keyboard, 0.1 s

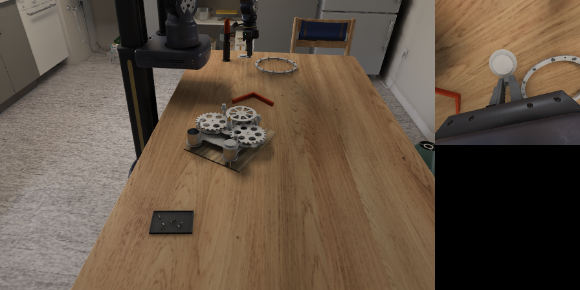R 170 569 1636, 7 99 -11, 30 9 95, 13. Base. Camera 1439, 0 57 82, 100 -1 0

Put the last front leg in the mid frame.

> a5 r4 s23 q3 x13
